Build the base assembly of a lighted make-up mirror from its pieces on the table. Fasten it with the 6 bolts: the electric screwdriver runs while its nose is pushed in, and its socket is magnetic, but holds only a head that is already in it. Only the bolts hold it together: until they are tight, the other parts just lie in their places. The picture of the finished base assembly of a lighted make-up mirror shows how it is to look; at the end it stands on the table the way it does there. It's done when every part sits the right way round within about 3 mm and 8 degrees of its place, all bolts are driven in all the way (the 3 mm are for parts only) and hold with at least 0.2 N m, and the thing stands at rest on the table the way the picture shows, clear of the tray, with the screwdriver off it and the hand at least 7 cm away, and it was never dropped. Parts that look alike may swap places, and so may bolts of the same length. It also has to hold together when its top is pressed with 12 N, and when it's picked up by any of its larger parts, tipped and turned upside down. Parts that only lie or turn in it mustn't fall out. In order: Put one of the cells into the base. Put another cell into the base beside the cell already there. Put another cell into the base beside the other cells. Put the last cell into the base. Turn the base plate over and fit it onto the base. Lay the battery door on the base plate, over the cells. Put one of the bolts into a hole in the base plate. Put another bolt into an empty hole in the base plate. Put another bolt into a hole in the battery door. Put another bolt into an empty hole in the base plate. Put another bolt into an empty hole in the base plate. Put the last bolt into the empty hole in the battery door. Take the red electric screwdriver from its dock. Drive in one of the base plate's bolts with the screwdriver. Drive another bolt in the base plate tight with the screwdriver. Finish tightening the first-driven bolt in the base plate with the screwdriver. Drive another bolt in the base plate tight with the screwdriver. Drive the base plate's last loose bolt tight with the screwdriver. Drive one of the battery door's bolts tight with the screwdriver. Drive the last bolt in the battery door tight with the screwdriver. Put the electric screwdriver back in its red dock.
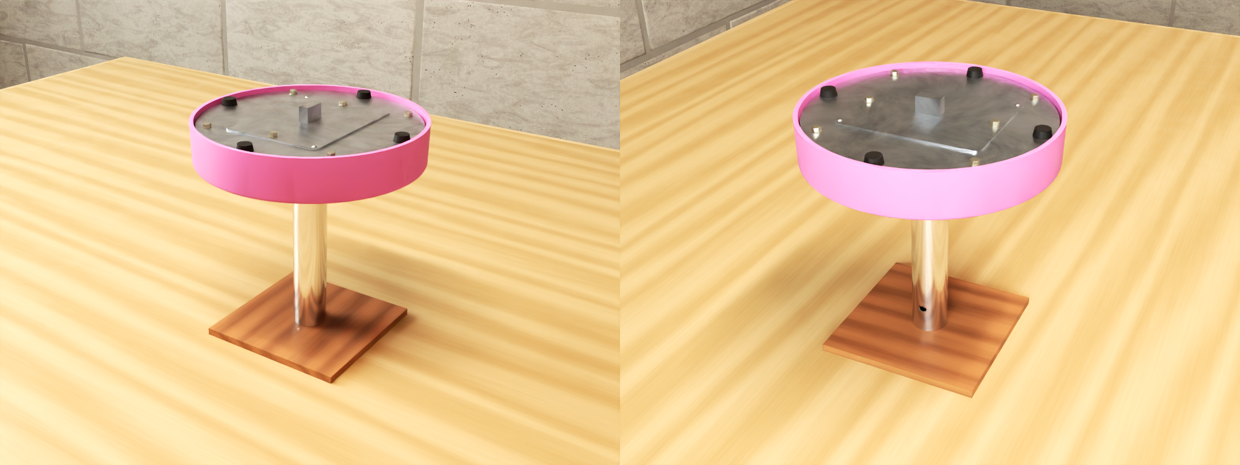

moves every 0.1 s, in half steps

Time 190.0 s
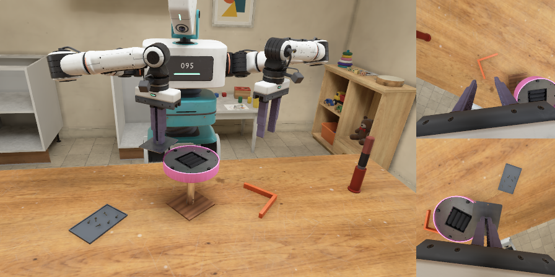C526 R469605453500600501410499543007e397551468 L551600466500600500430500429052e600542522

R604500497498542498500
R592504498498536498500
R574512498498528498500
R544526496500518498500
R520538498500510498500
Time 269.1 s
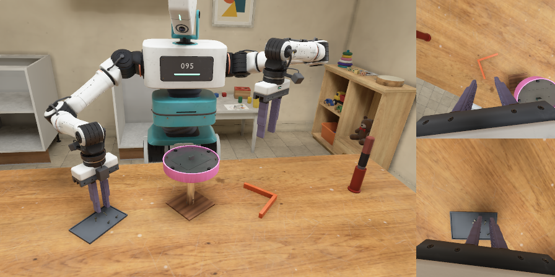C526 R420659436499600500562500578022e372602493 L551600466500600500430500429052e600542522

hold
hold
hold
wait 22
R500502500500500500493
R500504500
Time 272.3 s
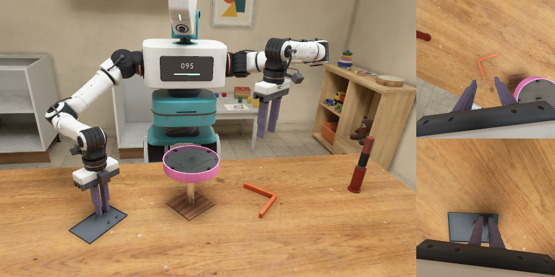C526 R420663436499600500561501579015e372603493 L551600466500600500430500429052e600542522

R500508500500498500500
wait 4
R500506500500500500485
hold
hold
hold
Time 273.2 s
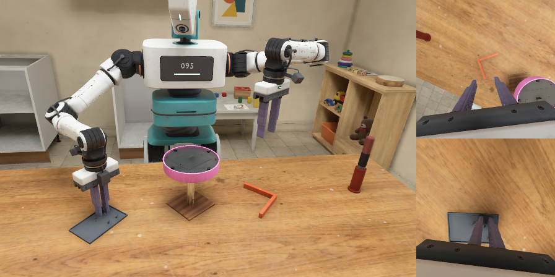C526 R420663436499600499561501579015e372603494 L551600466500600500430500429052e600542522

hold
hold
hold
hold
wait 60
R500494502
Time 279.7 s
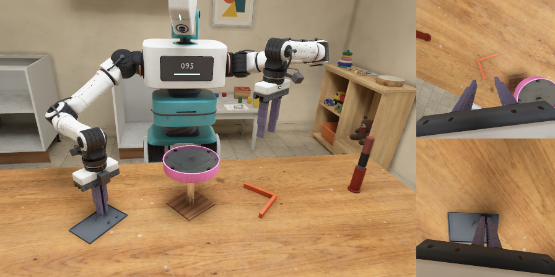C526 R420663435499600499561501579006e372603494 L551600466500600500430500429052e600542522

R502474502
R508450505499488494500
R517436513497470488500
R524436518495458484500
R530446521492452483500
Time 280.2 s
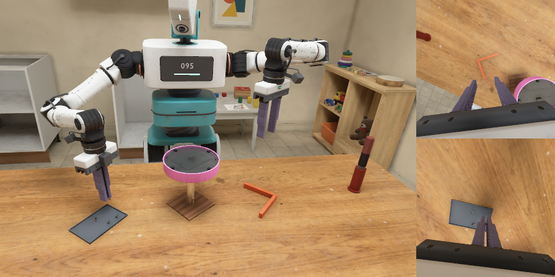C526 R424649439508600497540500592006e368599494 L551600466500600500430500429052e600542522

R532458523490450483500
R532462523488452483500
R532462523486452483500
R532462523484450483500
R532464523482450483500
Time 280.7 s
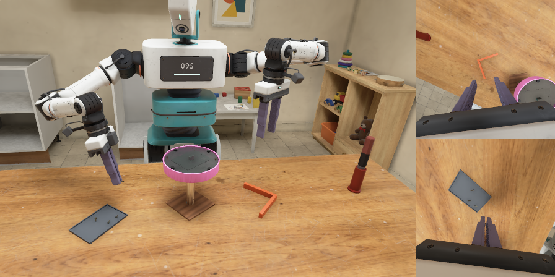C526 R433638445526596492494510599006e362595498 L551600466500600500430500429052e600542522

R532462523480452484500
R530460523479454486500
R530462523477454486500
R532462521477454486500
R532464521475454486500
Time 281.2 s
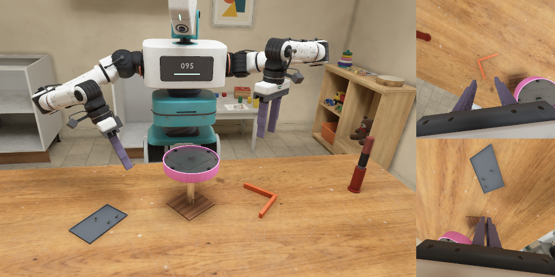C526 R442627452543589487455534583006e357592504 L551600466500600500430500429052e600542522

R532464521473456486500
R534464521471456487500
R536466519469458487500
R536468517467458487500
R536470517465460489500
